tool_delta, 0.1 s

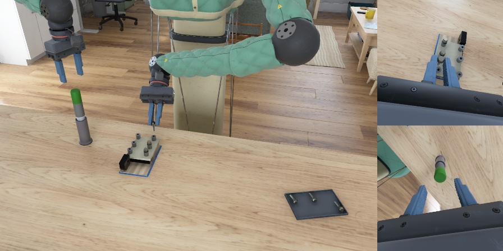R -374 456 978, 0 100 0, -56 0 -83, 56. L -118 613 945, -10 64 -76, -99 3 15, 14. Base. Camera 721, 0 55 83, 100 0 0

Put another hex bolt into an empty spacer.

R500500500500500500500 L499500501500500500495 B500500500
